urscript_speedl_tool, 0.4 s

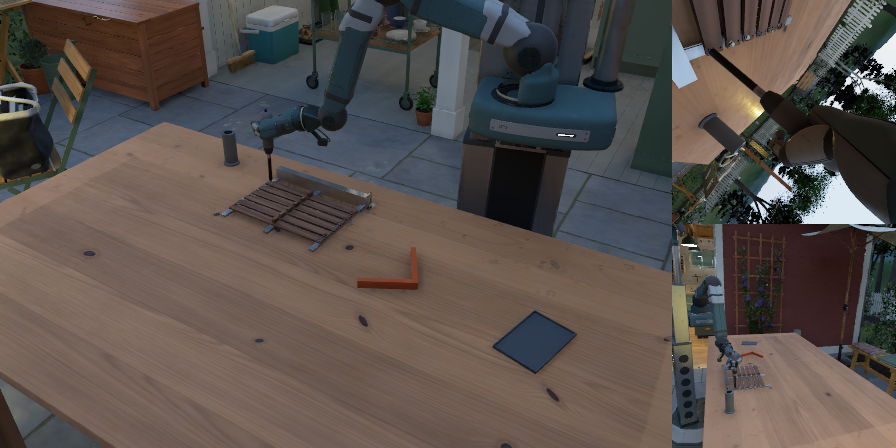R -224 715 1571, -58 16 80, -79 12 -60, 0, tips 35 63 103, 20 37 69, 5 35 70. Base. Camera 880, -1 55 83, 100 1 0

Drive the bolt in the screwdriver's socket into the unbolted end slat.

speedl(in_tool([0.003, -0.002, 0.000, 0.00, 0.00, 0.00]), a=5)
rq_move(255)
set_thumb([0.000, 0.000, 0.000])
set_index([0.000, 0.000, 0.000])
set_middle([0.000, 0.000, 0.000])
set_base([0.000, 0.000, 0.000])
